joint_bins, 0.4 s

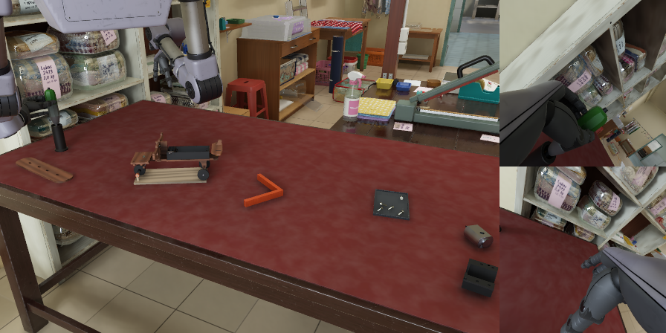R joints -2 8 121 6 -82 4, 450 -301 1002, 0 0 -100, 100 0 0, 72, tips 15 -13 123, 26 104 125, 5 44 74, -11 40 66, -27 38 60. L joints 16 5 61 111 -43 -23, 595 86 954, 25 -97 -1, -97 -25 -5, 25, tips 15 -25 125, 22 -65 126, 5 -65 126, -12 -66 122, -30 -58 109. Torso joints 593. Base. Camera -1053 282 1391, 76 -49 -43, -54 -84 -1

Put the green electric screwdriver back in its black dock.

128 128 128 128 128 128 190 128 128 128 128 128 128 128 128 128 128 128 128 128 128 128 130 128 123 131 127 124 26 128 128 128 128 128 128 128 128 128 128 128 128 128 128 128 128 128 128 128
